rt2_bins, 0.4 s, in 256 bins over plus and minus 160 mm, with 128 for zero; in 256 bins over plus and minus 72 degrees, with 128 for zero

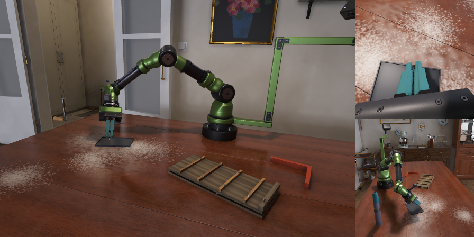R 308 -419 46, 58 31 -75, 57 -82 11, 6. Camera 1030 119 371, -91 -30 -27, -32 95 3

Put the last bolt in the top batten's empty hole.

0 142 191 145 104 122 168 255
